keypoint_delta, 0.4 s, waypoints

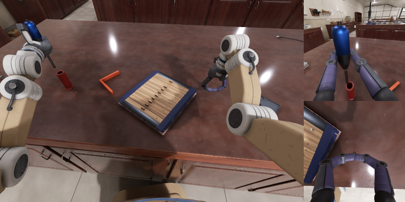R 285 472 452, -1 100 0, 100 1 -9, 0, tips 0 -6 130, 0 5 130. L -440 265 557, -27 10 96, 96 0 27, 26, tips 0 -7 151, 0 -50 156. Base. Head -7 50. Camera 543, 0 77 64, 100 0 0

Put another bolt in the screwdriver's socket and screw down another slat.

R498499502501500503501500503t500501500i500494496 L502499500487502496515502504t500446450i500575484 E498500
